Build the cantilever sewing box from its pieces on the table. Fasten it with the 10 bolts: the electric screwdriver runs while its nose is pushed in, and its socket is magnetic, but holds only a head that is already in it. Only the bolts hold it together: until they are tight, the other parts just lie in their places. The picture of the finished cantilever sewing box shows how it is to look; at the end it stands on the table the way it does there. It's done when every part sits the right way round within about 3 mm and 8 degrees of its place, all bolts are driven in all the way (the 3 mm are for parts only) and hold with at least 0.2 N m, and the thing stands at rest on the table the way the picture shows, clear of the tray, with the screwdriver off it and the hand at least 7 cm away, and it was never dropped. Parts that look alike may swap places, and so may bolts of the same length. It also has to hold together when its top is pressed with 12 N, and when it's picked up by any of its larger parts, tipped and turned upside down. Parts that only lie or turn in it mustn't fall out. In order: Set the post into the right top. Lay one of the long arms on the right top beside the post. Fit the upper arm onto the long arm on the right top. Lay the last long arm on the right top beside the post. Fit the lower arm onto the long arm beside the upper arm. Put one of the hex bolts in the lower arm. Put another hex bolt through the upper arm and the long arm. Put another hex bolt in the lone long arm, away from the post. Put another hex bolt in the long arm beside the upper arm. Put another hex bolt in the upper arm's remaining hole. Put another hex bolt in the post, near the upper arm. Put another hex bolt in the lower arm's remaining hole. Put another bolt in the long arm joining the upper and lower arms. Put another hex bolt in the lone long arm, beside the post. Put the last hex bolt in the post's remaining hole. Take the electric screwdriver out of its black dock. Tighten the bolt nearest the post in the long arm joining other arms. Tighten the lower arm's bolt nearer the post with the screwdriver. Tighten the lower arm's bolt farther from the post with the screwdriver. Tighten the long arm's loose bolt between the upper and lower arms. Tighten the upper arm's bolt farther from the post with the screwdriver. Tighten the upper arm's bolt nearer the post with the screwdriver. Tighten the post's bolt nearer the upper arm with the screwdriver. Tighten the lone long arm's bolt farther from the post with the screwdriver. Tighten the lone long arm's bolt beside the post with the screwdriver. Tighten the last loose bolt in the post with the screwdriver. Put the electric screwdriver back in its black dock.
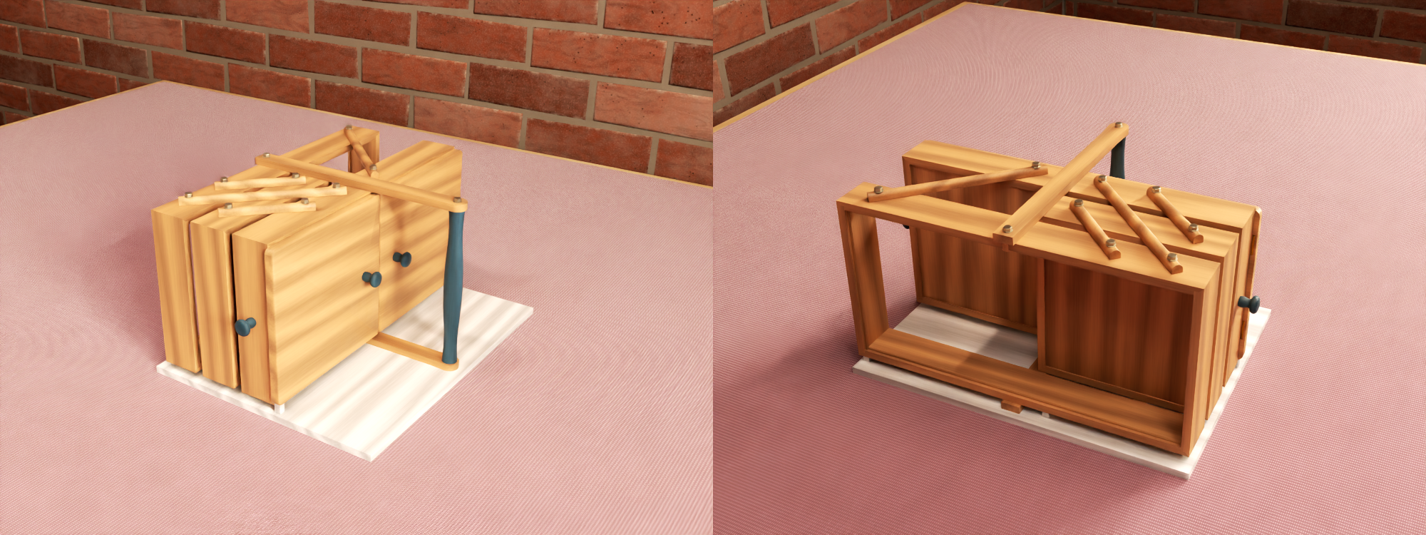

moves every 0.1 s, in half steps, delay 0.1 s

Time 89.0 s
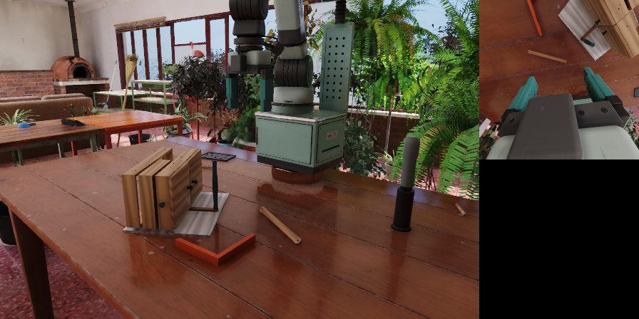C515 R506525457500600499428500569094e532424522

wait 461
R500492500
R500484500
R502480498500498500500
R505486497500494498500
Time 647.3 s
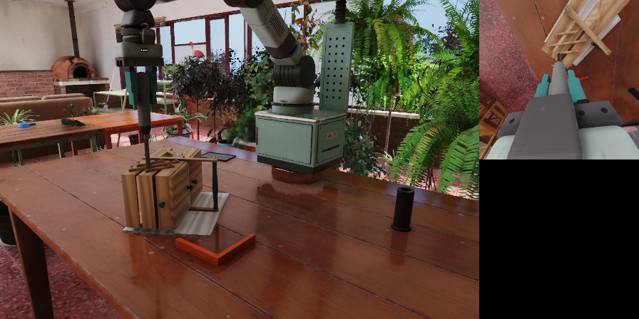C515 R444520452500600500577500564035e503448506

hold
hold
hold
hold
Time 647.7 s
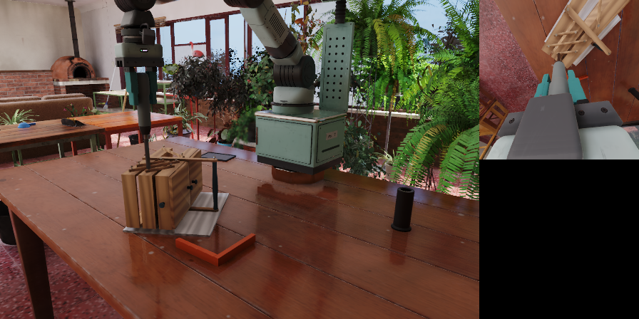C515 R444520452500600499577500564035e503448506

hold
R500508502
hold
hold
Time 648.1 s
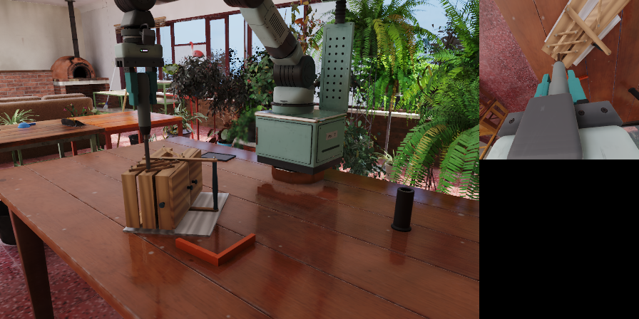C515 R444520452500600499577500564035e503448506

hold
hold
R500508500
hold
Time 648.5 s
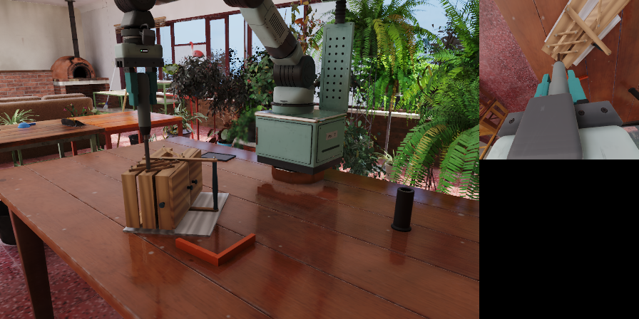C515 R444520452500600499577500564035e503448506

hold
hold
R500508502
hold
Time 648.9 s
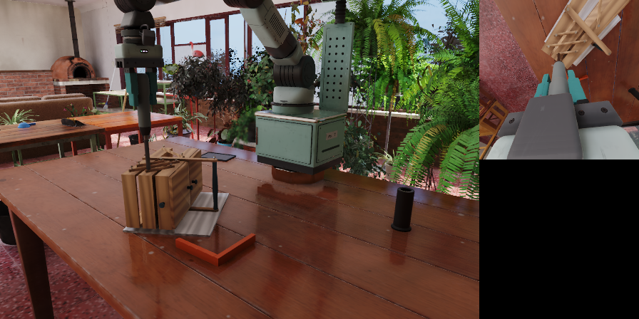C515 R444521452500600500577500564035e503448506

hold
hold
hold
hold
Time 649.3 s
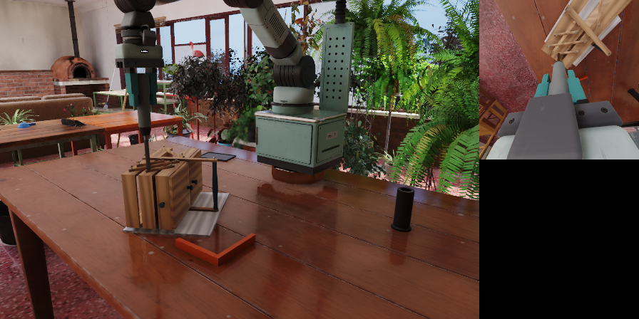C515 R444521452500600500576500565035e503448506

R500508502
hold
hold
hold
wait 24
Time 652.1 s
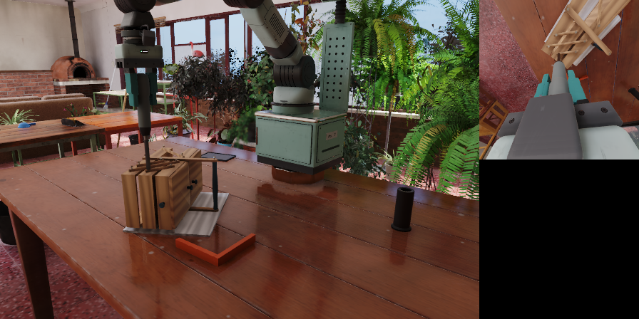C515 R444521452500600500577500564035e503448506

hold
hold
hold
hold
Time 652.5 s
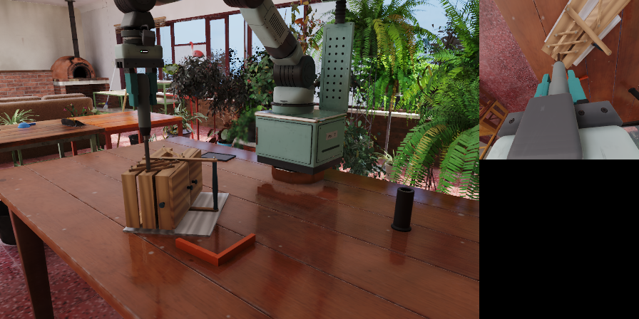C515 R444521452500600500577500564035e503448506

hold
R500504502502496500500
R500500502502490500500
R500494502502488500500
R500490502
R500486502
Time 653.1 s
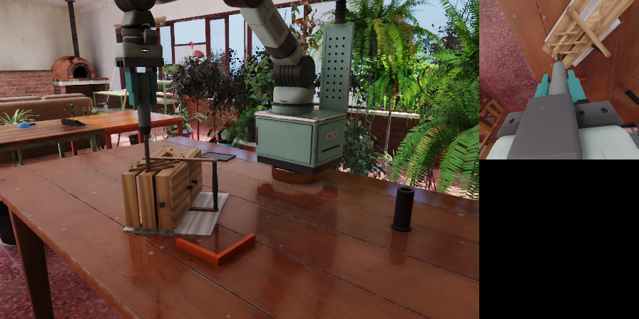C515 R444520452500600500573500568035e503448506

R500480502
R498480502
R494484501500504500500
R488486502500508500500
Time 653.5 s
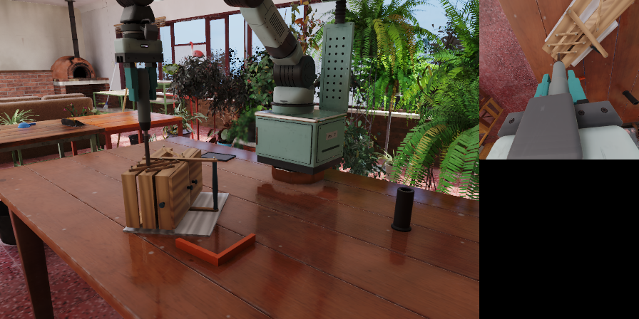C515 R444517452500600501573500569035e503447507

R484488501500510500500
R475488502500508500500
R465492504
R461500506
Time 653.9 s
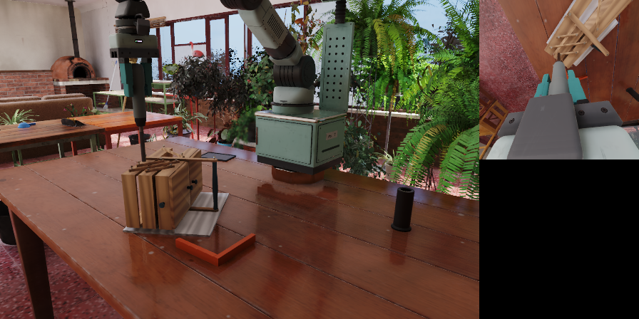C515 R441515453500600501576500564035e501449506

R465508504
R475510502
R486508502
R494506501
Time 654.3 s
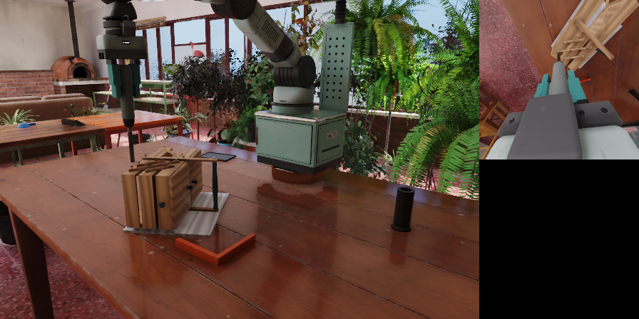C515 R434516454500600501577500564035e496455506

hold
hold
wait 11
R502500500
R502502500
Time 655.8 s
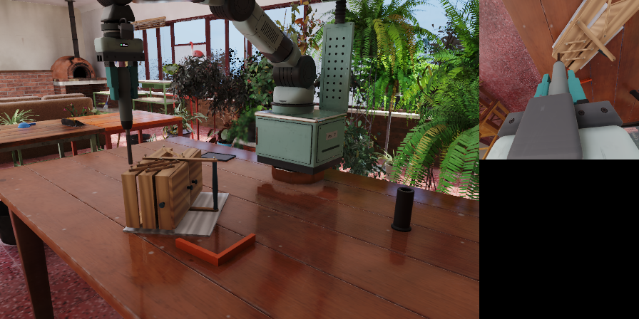C515 R433517454500600500577500564035e495456506

R502504498
hold
hold
R500500500
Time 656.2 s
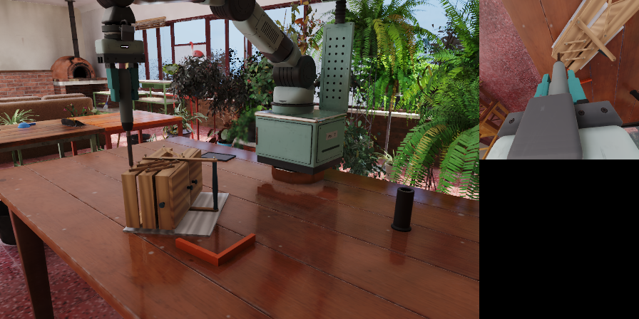C515 R433518454500600501577500564035e495456506

R500502500500490500500
R500500500500474500500
R500500500500464500500
R500500500500460500500
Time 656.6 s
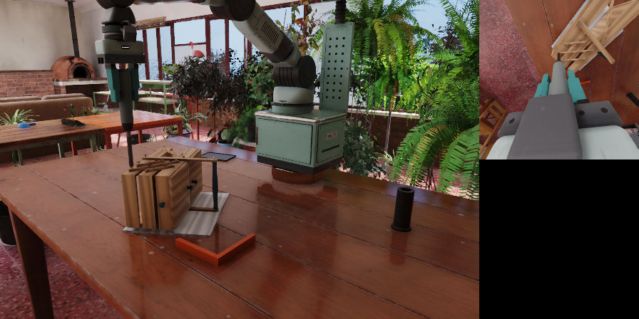C515 R433518454500600501571500570035e495456506

R500500502500458500500
R500500502500458500500
R500498500500458500500
R502498500502460500500
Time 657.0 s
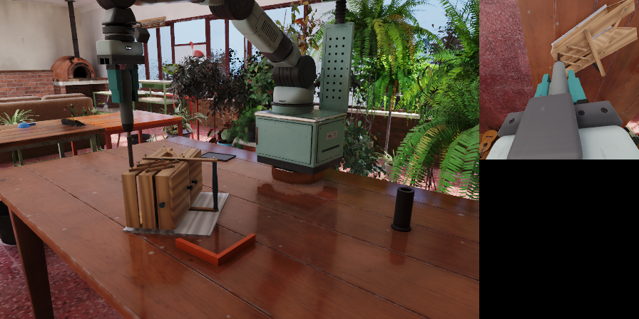C515 R433519454500600500548500588035e495455507

R502498500502470500500
hold
hold
hold
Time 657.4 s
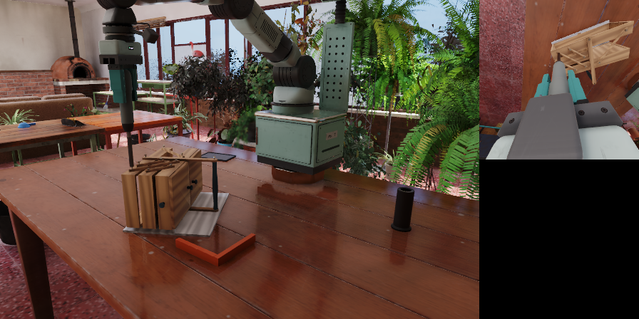C515 R434519454499600501529500596035e494455507

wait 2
R500500500
hold
R500500498
R500502498
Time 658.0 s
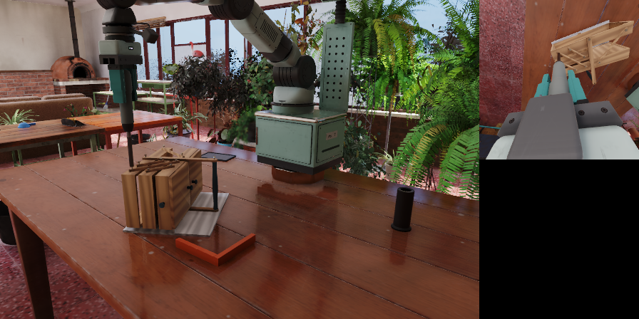C515 R434519453500600501529499596035e494455507

hold
R500504500
R500506500
hold
R500506500
R500508500
hold
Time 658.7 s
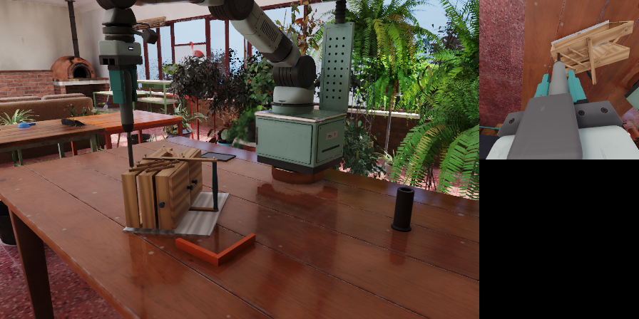C515 R434519453500600501529499596035e494456507

hold
R500508500
hold
R500508500
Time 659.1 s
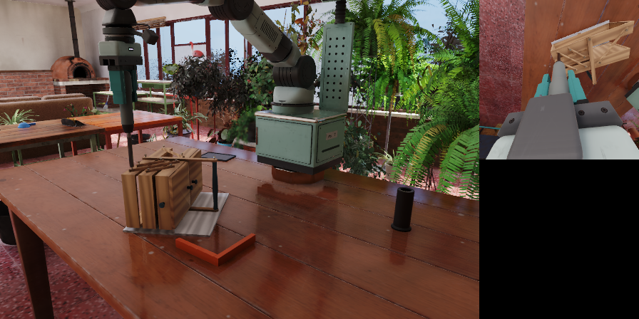C515 R434519453500600501529499596035e494456507

hold
R500508500
hold
hold
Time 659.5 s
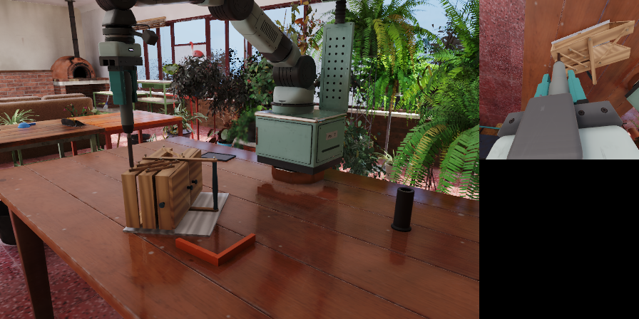C515 R434520453500600501529499596035e494456507

hold
hold
hold
hold
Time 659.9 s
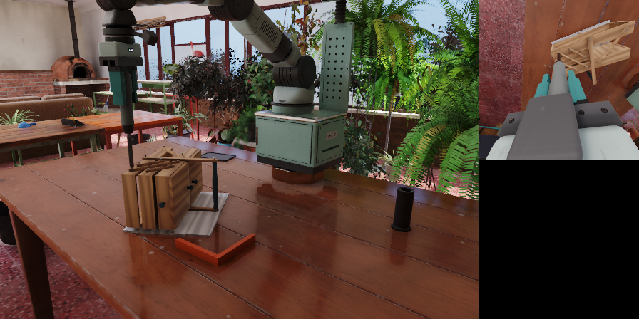C515 R434520453500600501529499596035e494456507

hold
hold
hold
hold
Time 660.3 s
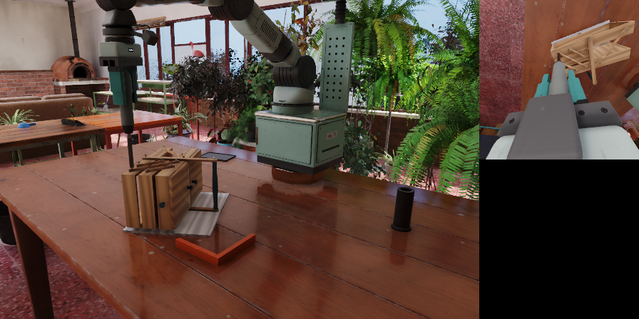C515 R434520453500600501529499596035e494456507

hold
R500508500
hold
hold
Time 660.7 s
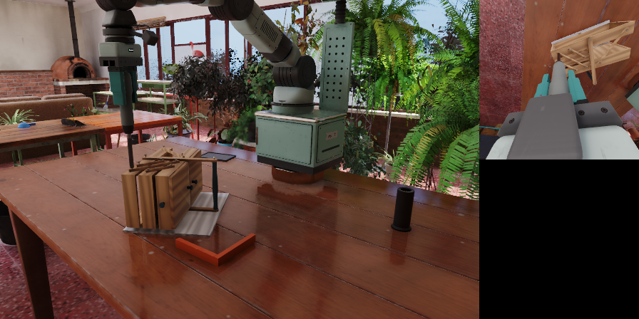C515 R434520453500600501529499596035e494456507

hold
hold
hold
hold
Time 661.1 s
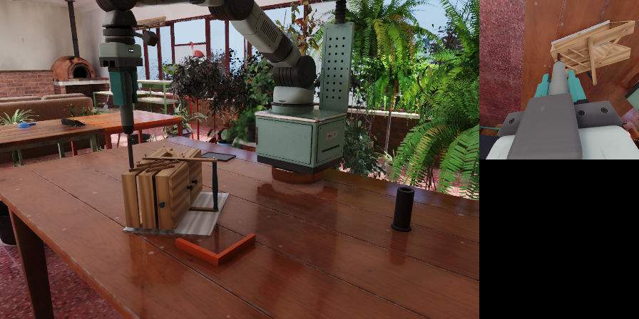C515 R434520453499600501529499596035e494456507

hold
hold
hold
R500508498
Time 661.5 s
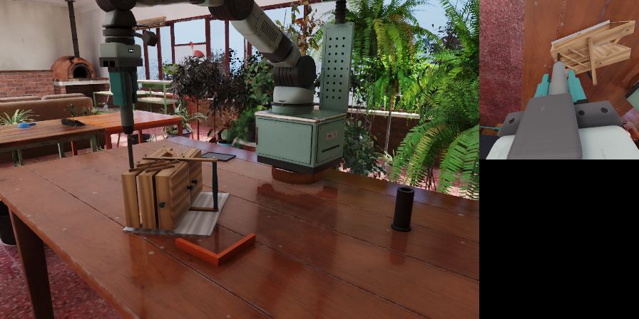C515 R434520453499600501529499596035e494456507

hold
hold
R500506500
hold
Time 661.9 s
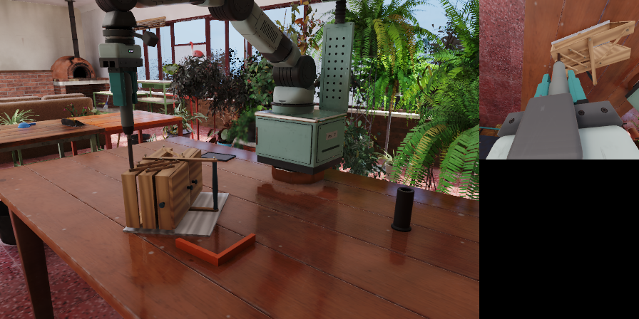C515 R434520453499600501529499596035e494456506

hold
hold
R502508500
hold
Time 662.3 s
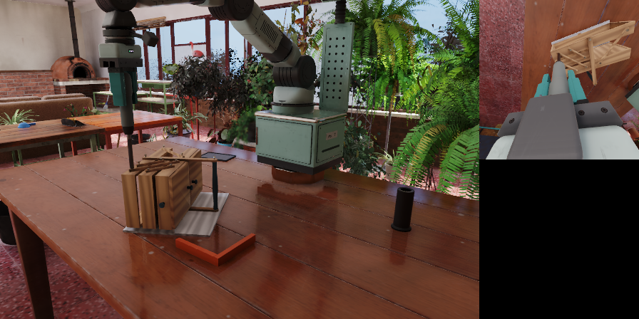C515 R434520453499600501529499596035e494456507

hold
hold
hold
R500508500
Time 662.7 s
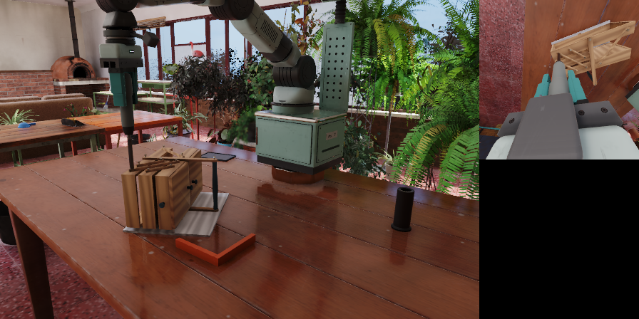C515 R434521453499600501529499596035e494456507

hold
hold
hold
hold
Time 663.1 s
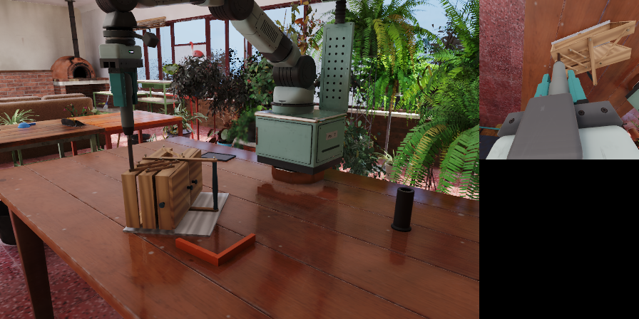C515 R434521453499600501529499596035e494456507

hold
R500508500
hold
hold
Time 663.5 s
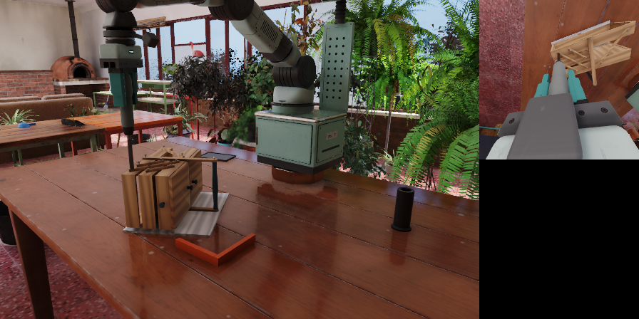C515 R434521453499600501529499596035e494456507

hold
hold
hold
hold
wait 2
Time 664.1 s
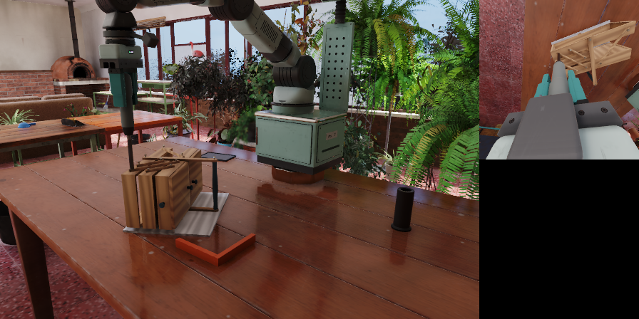C515 R434521453499600501529499596035e494456507

hold
hold
hold
hold
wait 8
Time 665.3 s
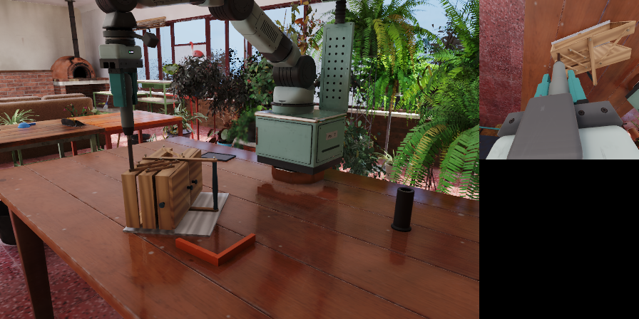C515 R434521453499600501529499596035e494456507

hold
hold
hold
hold
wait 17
